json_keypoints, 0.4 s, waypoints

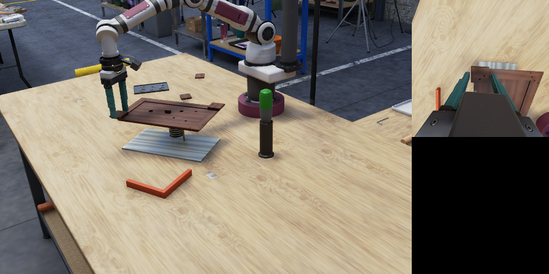R 533 -29 134, 0 0 -100, -85 -53 -1, 50. Camera 957 1205 667, -45 -77 -45, -84 53 -6
{"arm": {"points": [532.6, -29.5, 253.7, 562.7, -10.4, 133.8, 503.3, -47.6, 133.5]}}

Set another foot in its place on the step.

{"arm": {"points": [516.6, -37.8, 273.7, 547.5, -16.8, 153.9, 485.6, -55.9, 153.4]}}
